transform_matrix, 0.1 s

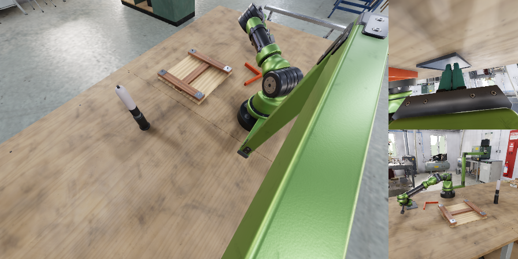R 118 -433 25, -73 25 -64, -31 -95 -2, 6. Camera 19 449 527, 29 -37 -88, -79 -61 0
matrix: 0.612 -0.312 -0.727 0.118 -0.188 -0.950 0.250 -0.433 -0.768 -0.016 -0.640 0.025; gripper: 0.006

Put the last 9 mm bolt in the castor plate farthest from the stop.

matrix: 0.640 -0.240 -0.730 0.132 -0.103 -0.968 0.228 -0.431 -0.761 -0.070 -0.644 0.037; gripper: 0.000
